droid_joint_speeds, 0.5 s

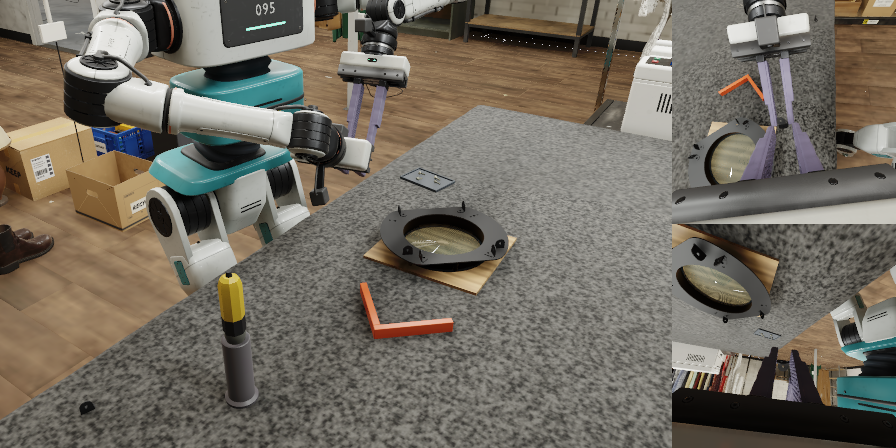R joints 85 40 -100 92 -36 59 95, 401 -9 937, -35 75 -56, -91 -42 1, 21. L joints 100 47 -97 132 -99 53 25, 382 26 977, 23 -51 -83, -91 -42 1, 29. Torso joints 354. Base. Camera 1106 -764 1400, -61 62 -49, 71 71 0

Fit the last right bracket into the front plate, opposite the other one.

[0.00, 0.00, 0.00, 0.00, 0.00, 0.00, 0.00, 0.85, -0.01, -0.01, 0.00, -0.01, -0.01, 0.00, 0.00, 0.80, 0.000, 0.000, 0.000, 0.000]
